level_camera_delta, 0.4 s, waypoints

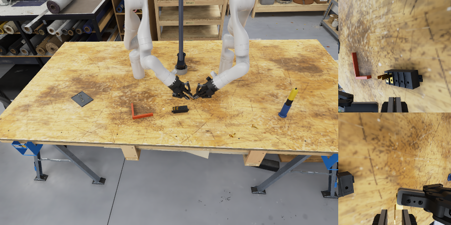R 69 824 913, 67 74 -5, 75 -66 7, 18. L 122 842 927, -74 67 6, 67 74 -6, 0. Camera 965, -4 73 69, 100 5 0

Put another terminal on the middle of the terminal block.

R503503499500501500482 L500500500500500500499
